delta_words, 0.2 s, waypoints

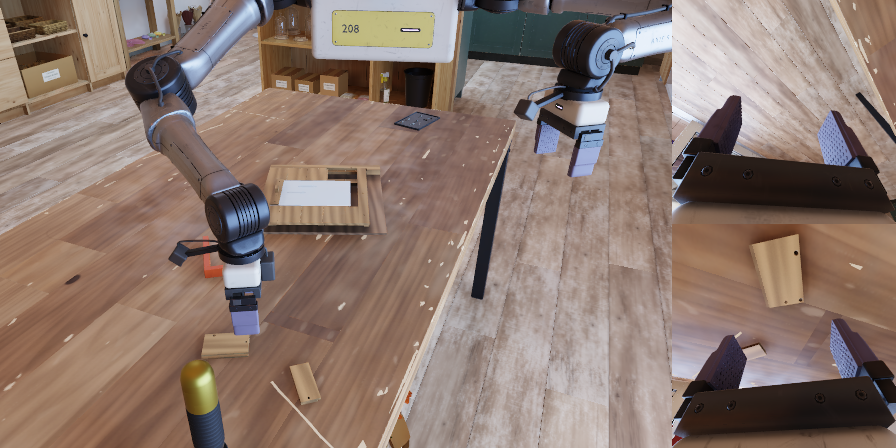R -143 562 685, 1 100 0, -9 0 100, 94. L 373 360 822, 0 100 0, -25 0 97, 85. Base. Camera 650, 0 51 86, 100 0 0

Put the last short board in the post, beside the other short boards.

R left 8 down 12 close 5 B500500500
